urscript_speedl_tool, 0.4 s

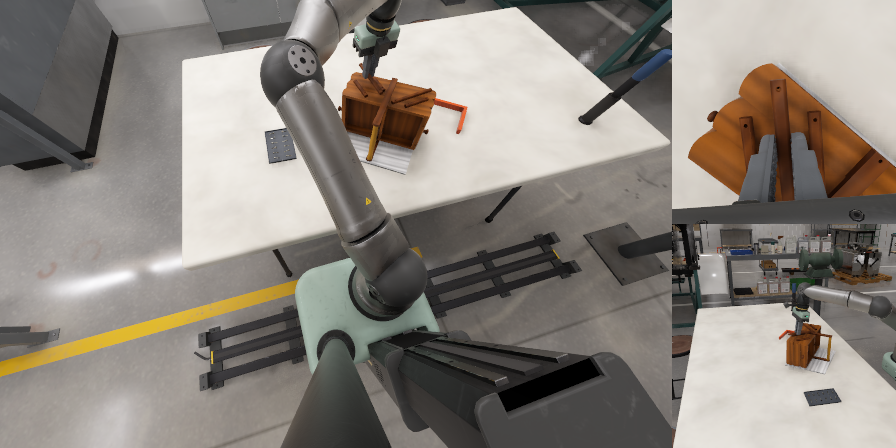R 99 434 694, -6 99 13, 91 0 41, 11. Base. Camera 624, 0 91 40, 100 0 0

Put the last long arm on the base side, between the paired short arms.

speedl(in_tool([-0.002, -0.003, 0.015, 0.00, 0.00, 0.00]), a=5)
rq_move(231)
set_base([0.000, 0.000, 0.000])
